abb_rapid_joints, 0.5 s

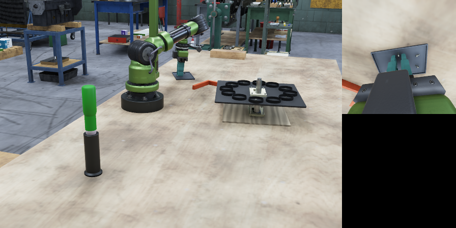R joints -54 73 69 74 -89 90 -113, 2 524 18, -6 -3 -100, -46 89 0, 15. Camera 563 -1418 504, -28 90 -33, 95 30 1
MoveAbsJ [-54.3,72.6,69.3,73.6,-89.1,90.1,-113.0], vmax, fine, tool0;
g_MoveTo 15.0;

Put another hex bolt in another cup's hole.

MoveAbsJ [-54.3,72.8,69.2,73.6,-89.1,89.8,-112.9], vmax, fine, tool0;
g_MoveTo 0.1;
